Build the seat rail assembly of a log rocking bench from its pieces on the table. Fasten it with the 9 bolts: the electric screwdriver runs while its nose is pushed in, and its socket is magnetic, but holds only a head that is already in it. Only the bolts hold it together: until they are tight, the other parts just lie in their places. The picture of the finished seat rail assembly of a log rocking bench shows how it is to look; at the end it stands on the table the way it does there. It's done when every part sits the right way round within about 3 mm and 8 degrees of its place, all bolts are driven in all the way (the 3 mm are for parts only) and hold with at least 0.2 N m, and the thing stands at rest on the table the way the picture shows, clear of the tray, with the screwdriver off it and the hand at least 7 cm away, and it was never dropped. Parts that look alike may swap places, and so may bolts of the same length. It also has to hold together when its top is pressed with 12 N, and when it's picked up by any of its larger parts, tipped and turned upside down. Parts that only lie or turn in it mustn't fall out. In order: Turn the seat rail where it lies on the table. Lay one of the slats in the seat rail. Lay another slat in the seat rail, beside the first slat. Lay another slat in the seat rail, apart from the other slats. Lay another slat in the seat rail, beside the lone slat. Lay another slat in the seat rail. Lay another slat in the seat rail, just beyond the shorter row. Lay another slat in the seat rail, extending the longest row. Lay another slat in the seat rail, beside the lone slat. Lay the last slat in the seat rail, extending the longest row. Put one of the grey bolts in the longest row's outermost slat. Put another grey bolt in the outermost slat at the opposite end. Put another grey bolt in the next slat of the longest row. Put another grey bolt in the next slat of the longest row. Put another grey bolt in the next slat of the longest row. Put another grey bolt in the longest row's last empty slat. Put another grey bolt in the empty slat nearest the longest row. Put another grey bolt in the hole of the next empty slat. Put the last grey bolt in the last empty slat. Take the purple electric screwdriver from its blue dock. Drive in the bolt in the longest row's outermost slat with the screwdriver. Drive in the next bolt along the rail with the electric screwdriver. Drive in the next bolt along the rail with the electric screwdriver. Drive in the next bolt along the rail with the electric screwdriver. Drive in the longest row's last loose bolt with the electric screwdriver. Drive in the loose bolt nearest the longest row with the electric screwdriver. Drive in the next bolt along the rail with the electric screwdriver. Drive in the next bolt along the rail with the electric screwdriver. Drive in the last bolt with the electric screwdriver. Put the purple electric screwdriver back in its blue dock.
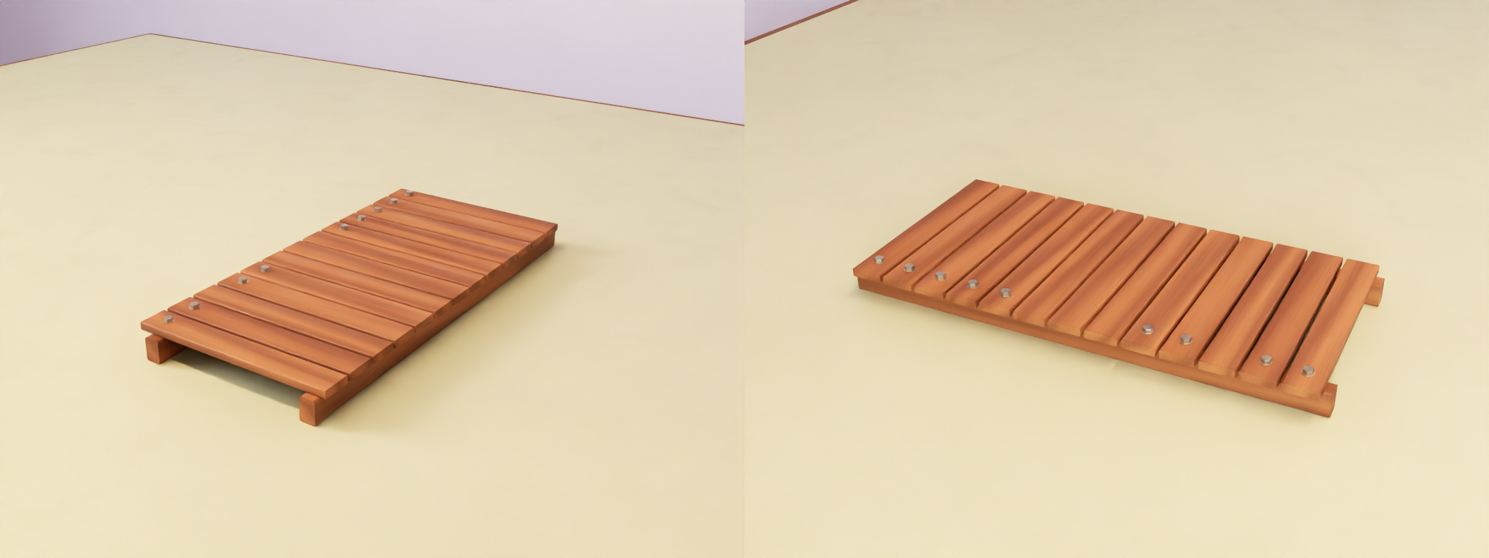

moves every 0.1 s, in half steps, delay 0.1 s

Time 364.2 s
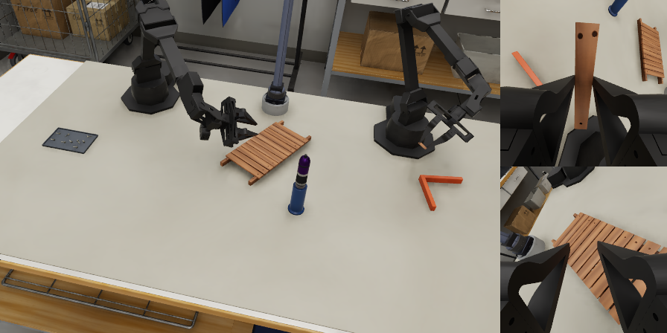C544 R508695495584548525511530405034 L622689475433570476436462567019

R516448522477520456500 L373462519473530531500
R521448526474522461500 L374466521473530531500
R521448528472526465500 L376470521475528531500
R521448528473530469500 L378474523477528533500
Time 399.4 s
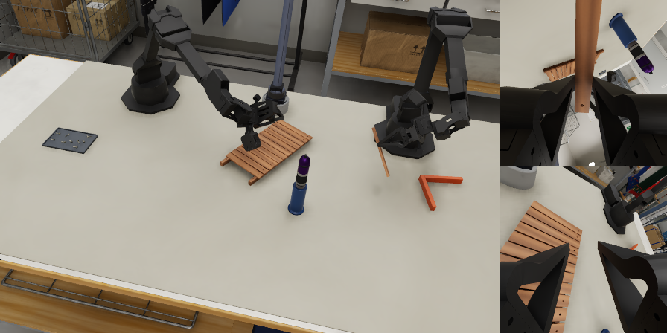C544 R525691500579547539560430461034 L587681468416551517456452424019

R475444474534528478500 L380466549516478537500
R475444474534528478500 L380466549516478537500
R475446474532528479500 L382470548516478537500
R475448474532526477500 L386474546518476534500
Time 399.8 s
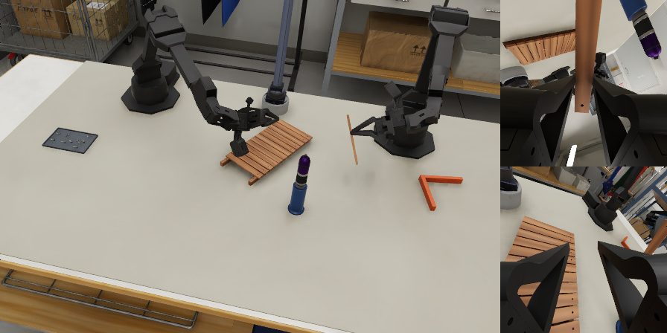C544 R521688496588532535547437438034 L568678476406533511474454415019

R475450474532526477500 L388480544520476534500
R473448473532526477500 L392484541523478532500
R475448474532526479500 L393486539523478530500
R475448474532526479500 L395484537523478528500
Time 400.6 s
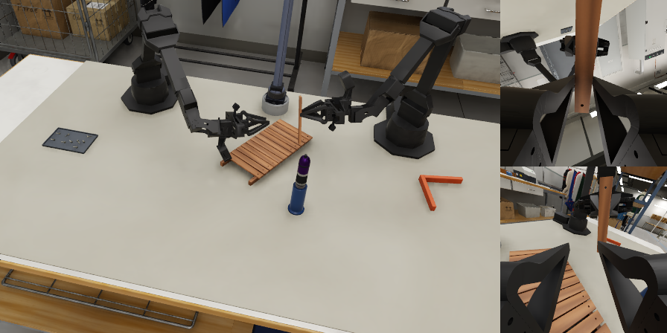C544 R515685489599505515516462409034 L533675491400503493506469405019

R527474491509510491500 L434492507507488511500
R530480499503506494500 L450490499505492508500
R526484501 L465486494
L479484492
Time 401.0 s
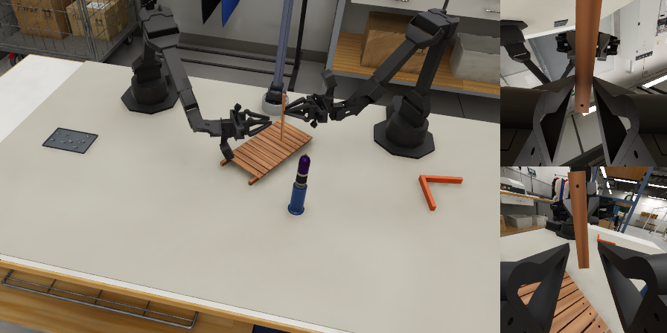C544 R518684488600501510509468406034 L524676493401500487512474404019

hold
hold
hold
hold
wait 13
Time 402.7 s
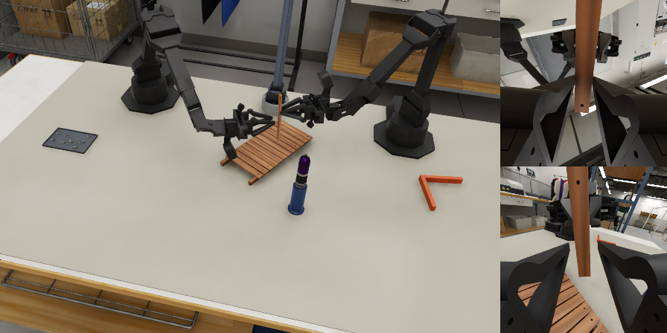C544 R519684488600501509509468406034 L523675492401499487513475404019

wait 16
R506484495
R508482497
R512482499
R518482500
R523482504
R524484503
R522484502500500498500
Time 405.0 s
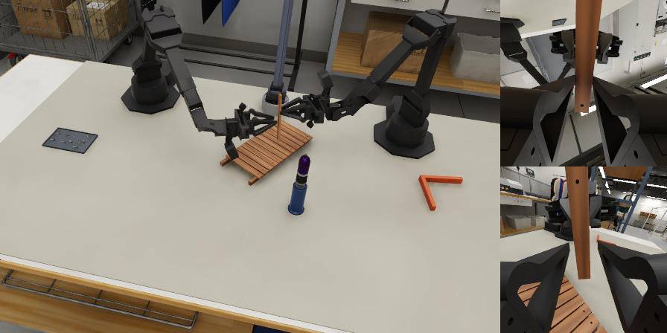C544 R521684488600501509509468406034 L522675492401499487513475404019

R518484498500500498466
hold
hold
hold
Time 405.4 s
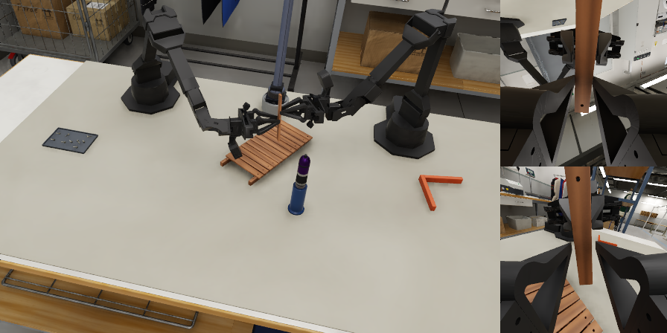C544 R523684489600501510509469406021 L523675492401499487513474404019

L494486499
hold
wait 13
L498482502
L500480504498500504516
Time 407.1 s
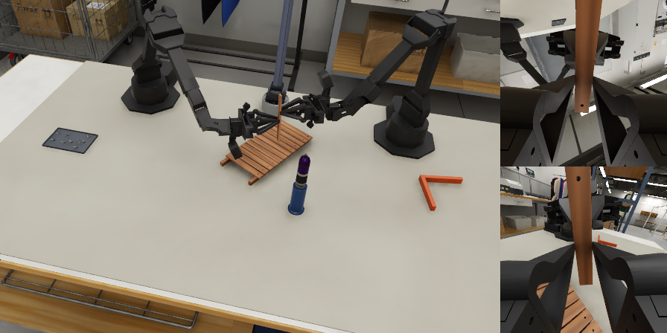C544 R523684489600501509509468406020 L523675492401499487513475404019

L502478504
hold
hold
R504482498
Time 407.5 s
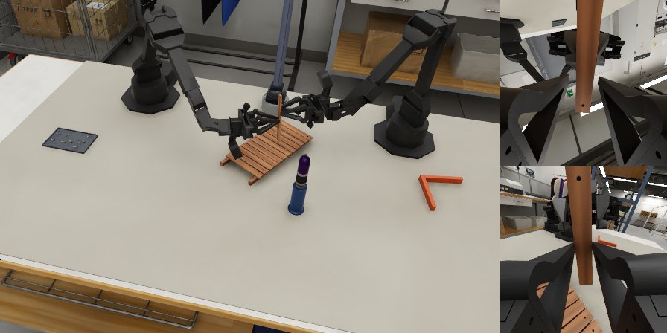C544 R523684489600501509509469406020 L522675492401500487513475404035

R496474500496500498500 L510474501497500506500
R488468501496502500500 L516472502497500508500
R480470498498506504500 L524474503
R473468493501510510500 L528476503
R469470487506516517500 L526478503
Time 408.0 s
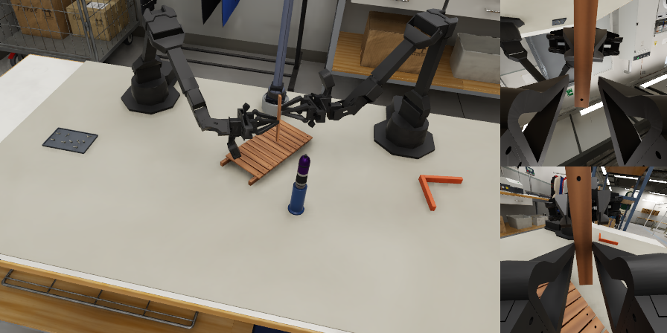C544 R522685489600503509510470405020 L524675493401499487513475404035

R468476485508520523500 L522478502
R469480487509522527500
R473482491509522529500
R473484491511522531500
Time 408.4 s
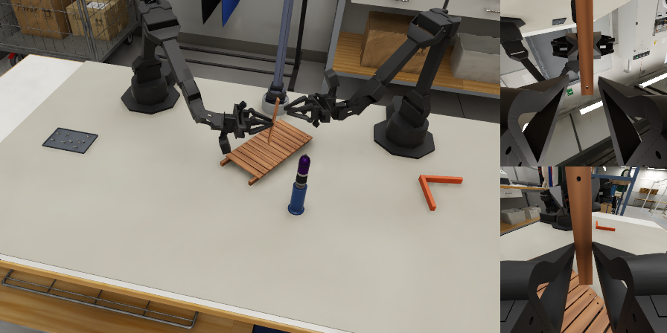C544 R517686487598519500503480402020 L527675493401499487513474404035

R475486491511522531500
R477482490509522531500
R481478490507522529500
R483476490507522529500
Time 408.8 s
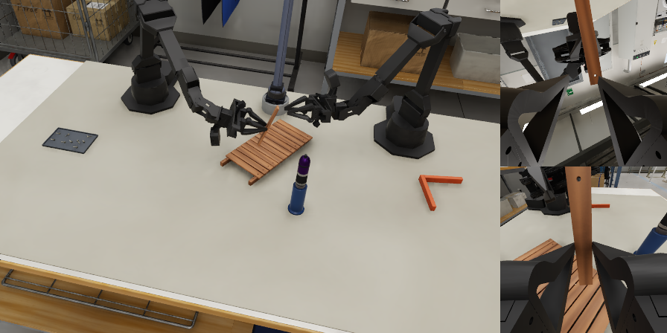C544 R513689485592538490493491401020 L527675493401499487513474404035

R483478488507522529500
R484476484505520530500
R484476482505518528500
R482488482505518530500
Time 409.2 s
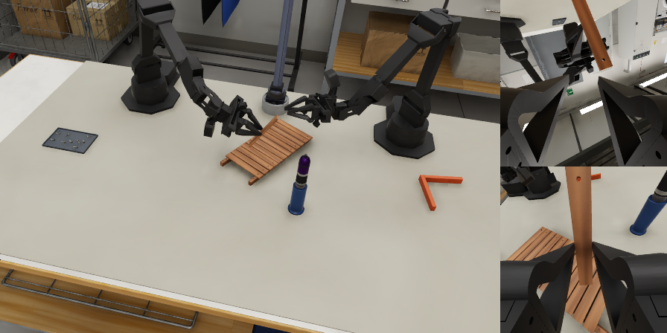C544 R509692484581557484481500402020 L527675493401499487513474404035

R482498482507518531500
R482500484509518531500
R484498484509516531500
R486506485509516533500
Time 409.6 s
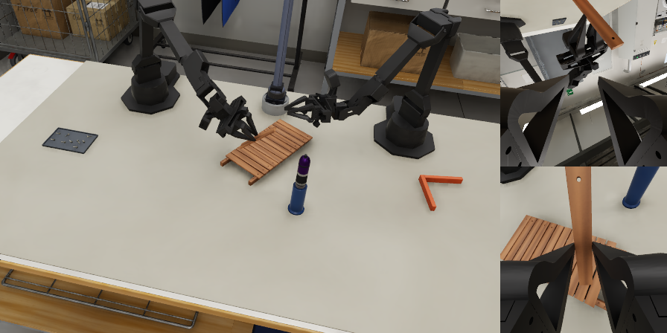C544 R505695482567572482469505405020 L527675493401499487513474404035

R486512485512516535500
R488514485512516535500
R486514483512516535500
R484514484512516535500
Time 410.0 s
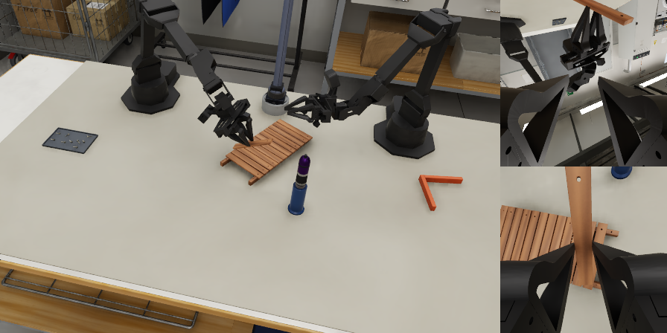C544 R502699480549586483457507410020 L527675493401499487513474404035

R482514484512518535500
R482516484514518535500
R482518484513518533500
R486520483511518531500
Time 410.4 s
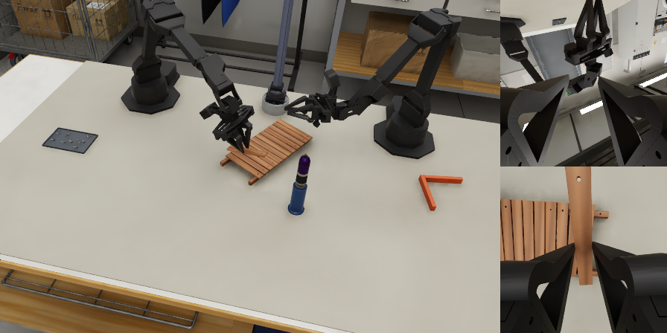C544 R499704478529595488446506416020 L527675493401499487513474404035

R490522485509516527500
R495522488506512519500
R497522492503506514500
R497520494
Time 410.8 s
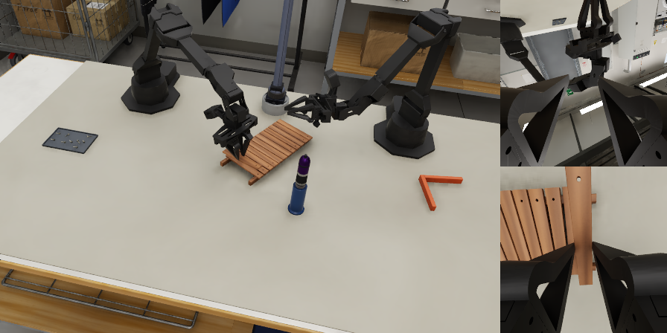C544 R496710477513599493437502422020 L527675493401499487513474404035

R498516496500502502500
R500508498498500500500
hold
hold
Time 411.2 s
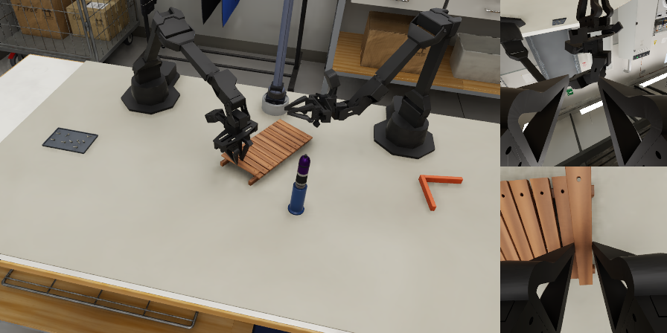C544 R495714477510599494437501422020 L527675493401499487513474404035

hold
hold
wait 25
R504496498
R502500498498500500500
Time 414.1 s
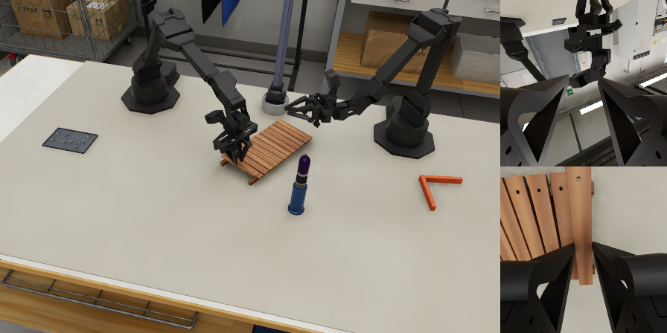C544 R495715477510599494437501422020 L528675493401499487513474404035

R502504496
R502508496498500502500
R502510498
R504506498
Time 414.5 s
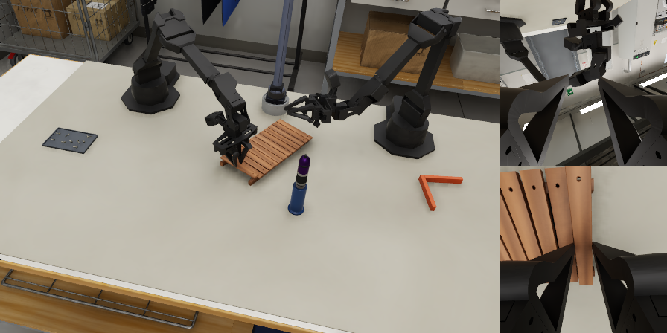C544 R494717476508599494437500423020 L528675493401499487513474404035

R506502499
hold
R506496499
hold
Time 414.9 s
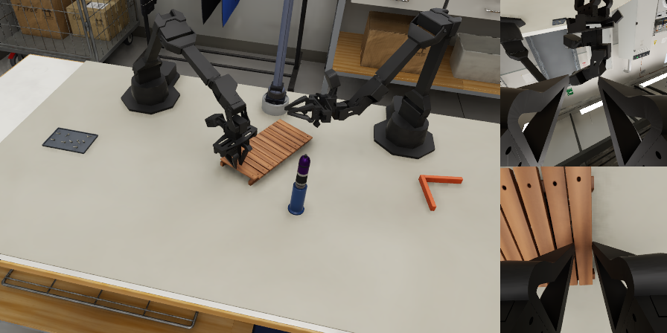C544 R495718476508599494437500423020 L528675493401499487513474404035

hold
hold
hold
hold
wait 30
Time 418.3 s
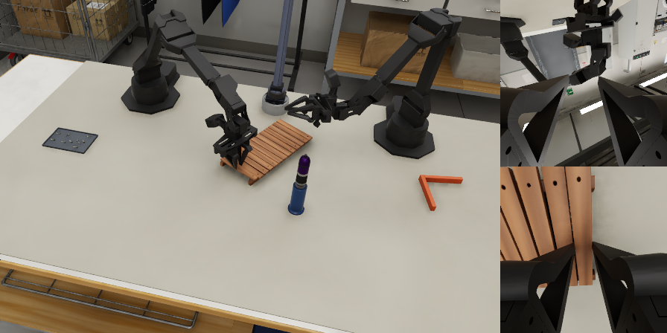C544 R495718477508599494437500422020 L528675493401498487513474404035

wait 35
L502480500
hold
hold
hold
hold
hold
hold
hold
hold
hold
hold
hold
hold
R506488497
R508480497496500498500
R508476495496500498514
R508476495496500498505
hold
hold
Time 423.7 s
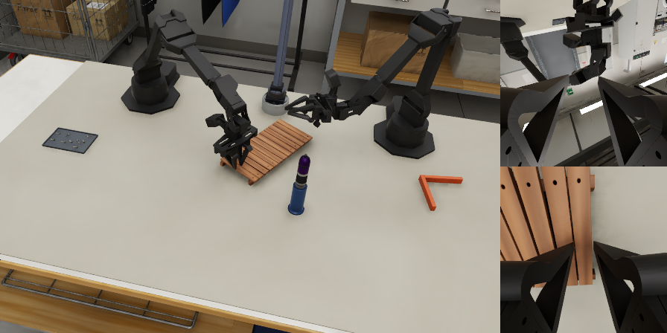C544 R495718477507600494437500423025 L528675493401498487513474404035

R509466493493500495500 L504478496
R509448493493500493500 L509474487
R503432492491504493500 L519472468
R491422495491510495500 L533472446497500506500
R475420495489518495500 L543478431
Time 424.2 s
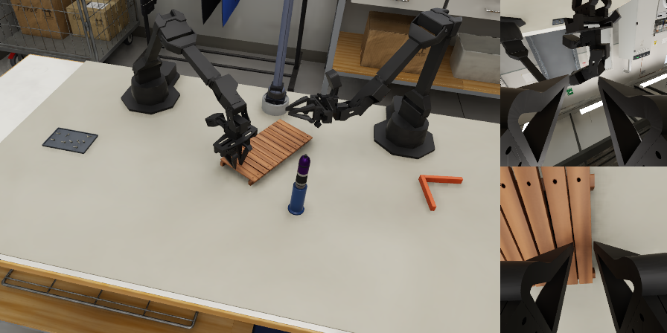C544 R494717477507600494436500423025 L529674491401499487513475404035

R453426497488526497500 L548486423496500504500
R436438499486534499500 L545492429
R423444498484542500500 L537496446
R418448503484544500487 L523496465
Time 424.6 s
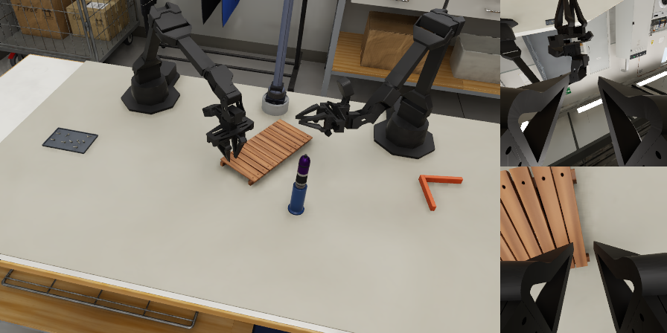C544 R487710478504599489425496434025 L537674478401498486514475404035

R416452507482544500500 L510492483
R416454509482544502500
R416454509482544502500 L498488496498502502500
R416456509484544502500
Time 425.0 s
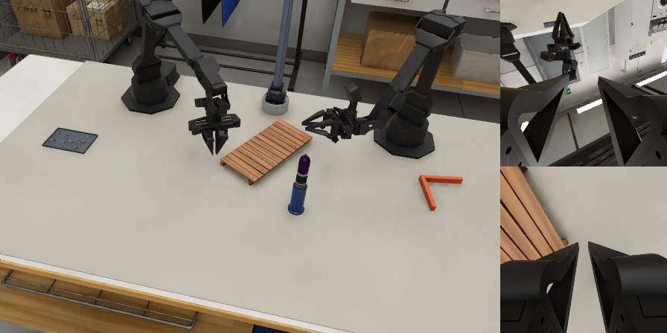C544 R473707480498599483410490457012 L539675476401498487513475404035

R417460511484544502500 L498486496
R417462511484544502500
R414464509484544504500
R414466507484544504500
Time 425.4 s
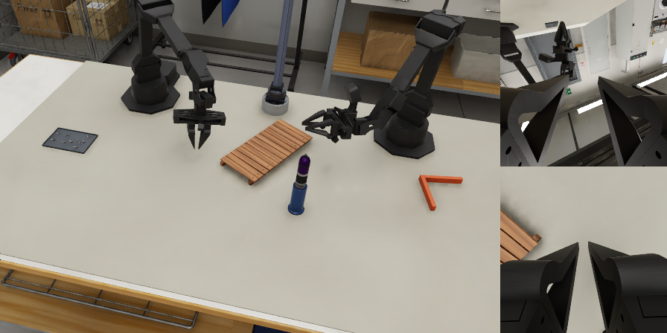C544 R460704483490597479403486482012 L539675476401499488512475404035

R410470507484546504500
R408472510484546504500
R408472510484546506500
R410472509484544506500
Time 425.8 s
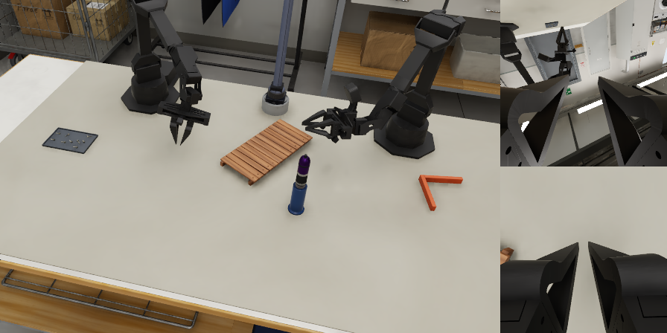C544 R446703484481595477402482509012 L539675476401499488512475404035

R411474511484544506500
R413476511484544506500
R412478509484546504500
R414480507484546506500
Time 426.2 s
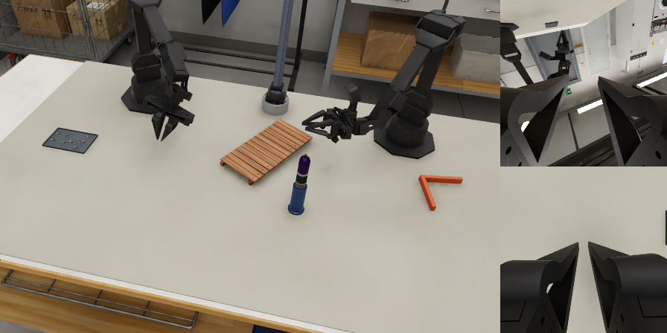C544 R432702487471593478408480535012 L539675476401499488512475404035

R414482507484546506500
R414486509484546506500
R414490509484544506500
R415492511484546506500
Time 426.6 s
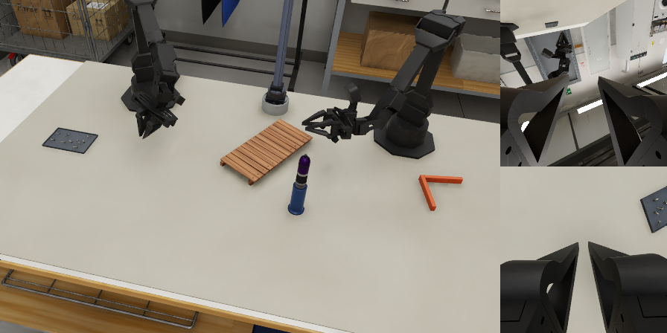C544 R419702488463591481422480559012 L539675476401499488512475404035

R412494509484546506500
R413496511484546506500
R411502511486544505500
R413506513487544507500
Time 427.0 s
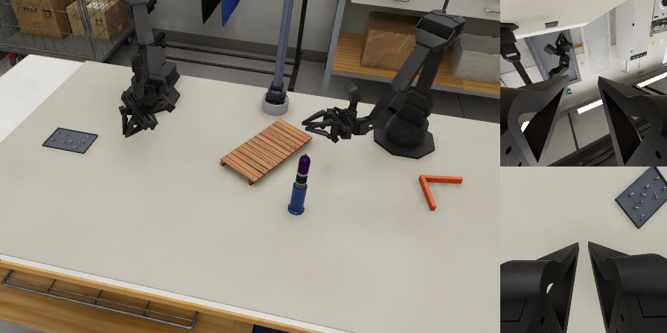C544 R405703490455588487441482579012 L539675476401499488512475404035

R413504511487544507500
R415506511487544507500
R415508511488544505500
R412510509488546505500
